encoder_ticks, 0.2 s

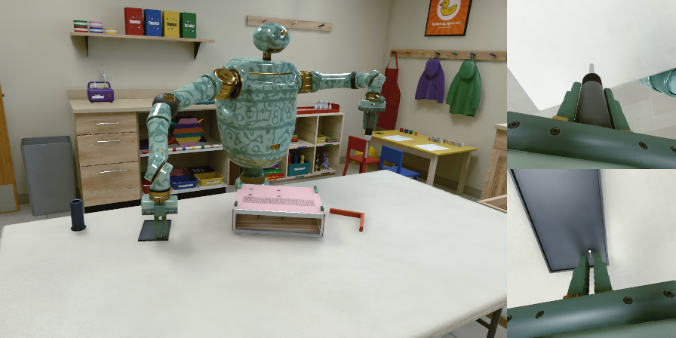R joints 58 77 -94 56 -88 60 165, 333 -668 23, 0 0 -100, 46 89 0, 8. L joints 105 76 -93 119 131 -114 36, 395 361 291, 1 0 -100, -71 -70 -1, 33. Torso joints 346. Base. Camera 1373 -1167 600, -73 62 -30, 64 77 4
2711,2921,981,2687,1046,2735,3927,8,3241,2912,990,3405,3543,755,2453,33,346,0,0,2048

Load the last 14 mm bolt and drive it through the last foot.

2699,2911,983,2673,1059,2724,3929,9,3242,2913,991,3406,3546,754,2454,0,347,0,0,2048
